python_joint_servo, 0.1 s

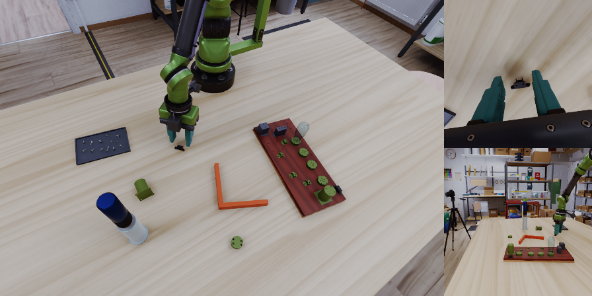R joints 23 22 -26 129 12 32 -27, 230 -243 32, 6 -7 -100, 71 70 -1, 40. Camera 622 -380 588, -45 34 -83, 52 85 7
arm.servo_j([0.397, 0.377, -0.459, 2.252, 0.206, 0.561, -0.474])
arm.gripper.move(0.040)

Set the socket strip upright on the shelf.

arm.servo_j([0.401, 0.384, -0.453, 2.261, 0.226, 0.533, -0.467])
arm.gripper.move(0.024)
